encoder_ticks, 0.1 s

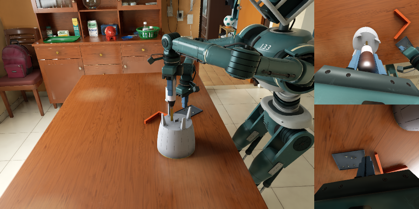R joints 78 32 -93 105 -104 84 -58, 424 -102 99, 2 -2 -100, 74 67 0, 2. L joints 107 26 -98 81 -74 92 32, 513 113 293, -1 0 -100, -38 -93 0, 36. Torso joints 389. Base. Camera 595 1004 716, -2 -88 -48, -100 3 -3
2937,2413,985,3242,866,3006,1390,2,3267,2343,931,2973,1204,3097,2414,36,389,0,0,2048

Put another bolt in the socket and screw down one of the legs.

2929,2398,1035,3215,918,3000,1517,0,3268,2343,932,2972,1205,3099,2414,0,389,0,0,2048
